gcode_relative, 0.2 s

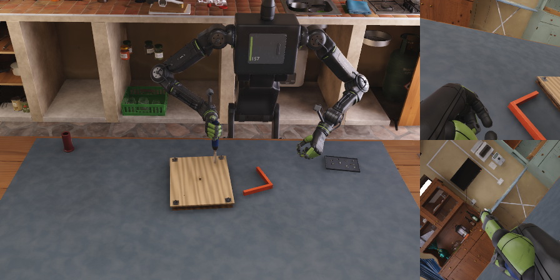R 460 -181 237, 64 77 4, 76 -64 8, 0, tips 65 95 80, 22 46 73, 5 45 73, -12 42 73, -29 45 71. L 431 124 102, 2 -78 -62, -100 -7 6, 0, tips 18 -37 107, 19 -58 108, 6 -44 74, -10 -40 66, -22 -39 59. Base. Camera 1916 -252 1201, -82 0 -57, 0 100 1

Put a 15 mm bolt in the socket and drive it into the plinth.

T1 G91 G1 X-0.2 Y0.0 Z-1.1
T2 G91 G1 X-15.4 Y36.3 Z-13.0 A7.4 B-0.5 C3.5 S0.0
